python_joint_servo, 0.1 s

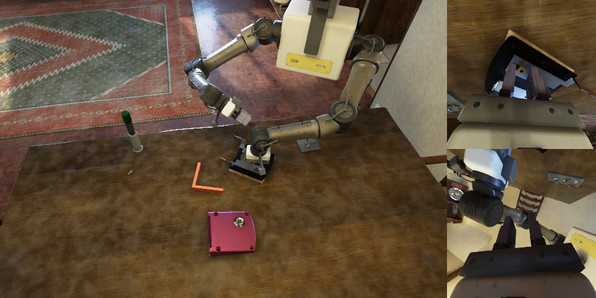R joints 49 49 -41 107 113 -65 -81, 500 -164 218, 2 89 -46, -84 -23 -49, 26. L joints 76 -2 -88 58 76 -85 -104, 588 -79 50, 2 1 -100, 25 -97 -1, 23. Torso joints 489. Base. Camera 1345 79 1095, -59 -24 -77, -36 93 -1
right.servo_j([0.850, 0.864, -0.718, 1.873, 1.979, -1.142, -1.408])
right.gripper.move(0.026)
left.servo_j([1.332, -0.042, -1.541, 1.019, 1.324, -1.482, -1.813])
left.gripper.move(0.023)
torso.move(0.489)
base.move(0.000, 0.000, 0.000)

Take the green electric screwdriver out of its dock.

right.servo_j([0.888, 0.922, -0.745, 1.875, 1.878, -1.192, -1.429])
right.gripper.move(0.050)
left.servo_j([1.365, -0.032, -1.534, 1.048, 1.350, -1.508, -1.799])
torso.move(0.492)
